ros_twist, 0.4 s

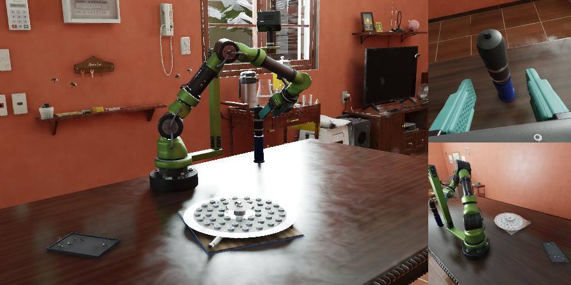R 34 436 965, -78 0 -62, 0 100 0, 64. Camera 1256 -786 1228, -77 60 -21, 62 79 -3

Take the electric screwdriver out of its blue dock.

twist: {linear: {x: -0.015, y: -0.003, z: -0.015}, angular: {x: 0.02, y: 0.02, z: 0.00}}
gripper: {position: 0.064}
